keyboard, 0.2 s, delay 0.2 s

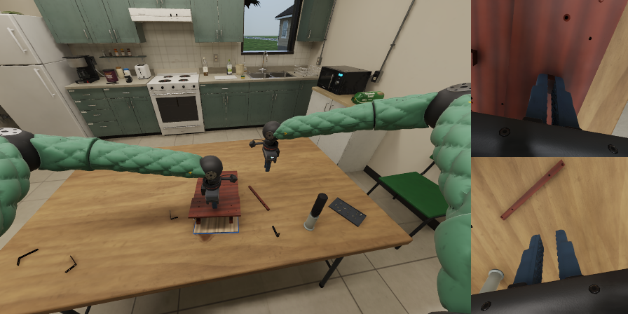R 162 549 644, 0 100 0, -3 0 100, 17. L -89 588 446, 0 100 0, 4 0 -100, 7. Base. Camera 1499, 0 60 80, 100 0 0

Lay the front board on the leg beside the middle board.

L> d1 f1 x7
